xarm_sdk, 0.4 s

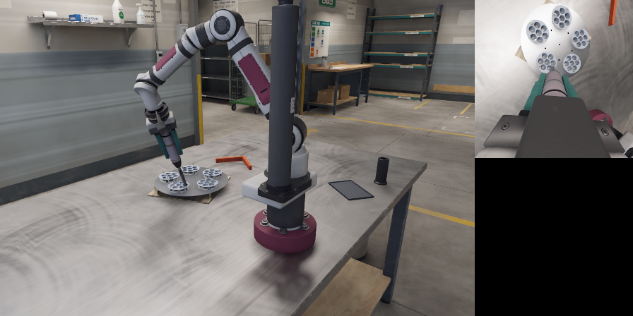R 393 53 174, 9 -39 -92, -64 -73 24, 33. Camera -425 704 510, 61 -72 -33, -77 -64 -1
arm.set_servo_cartesian([393.5, 52.6, 173.8, 165.2, -18.5, -36.7])
arm.set_gripper_position(350)

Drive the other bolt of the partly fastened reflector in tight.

arm.set_servo_cartesian([393.7, 60.9, 171.7, 162.1, -20.8, -35.6])
arm.set_gripper_position(9)
